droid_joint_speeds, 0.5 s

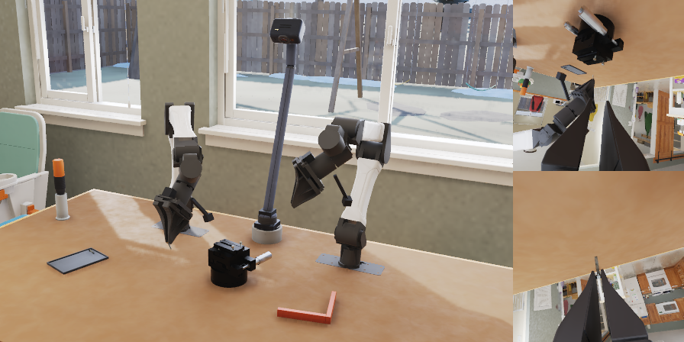R joints 38 1 109 37 119 41, 395 -117 125, 68 -10 -73, 19 98 5, 8. L joints 6 -35 112 67 48 -43, 248 187 235, 36 -71 -60, 89 45 0, 17. Camera 1555 667 728, -87 -40 -28, -42 91 2

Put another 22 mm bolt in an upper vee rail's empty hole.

[0.61, -0.23, 0.23, -0.36, 0.42, -0.23, 0.96, 0.00, 0.00, 0.00, 0.00, 0.00, 0.00, 0.78]
